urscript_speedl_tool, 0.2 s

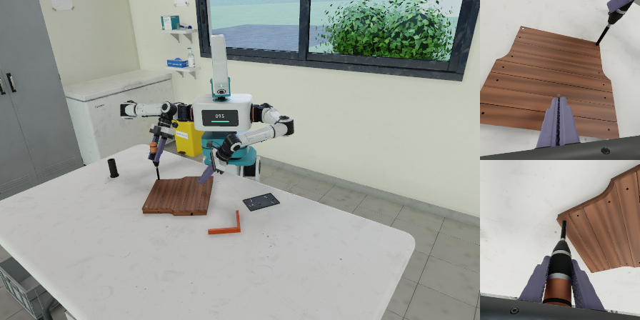R -461 715 1531, -33 84 -42, 79 0 -62, 36. L -218 790 1421, -63 77 9, -18 -26 95, 2. Base. Camera 875, -2 44 90, 100 4 0

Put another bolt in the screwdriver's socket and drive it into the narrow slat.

speedl(in_tool([0.001, 0.000, 0.001, 0.00, 0.00, 0.00]), a=5) # right
rq_move(255) # right
speedl(in_tool([0.118, 0.072, 0.107, -0.12, 0.39, 0.93]), a=5) # left
rq_move(255) # left
set_base([0.000, 0.000, 0.00])
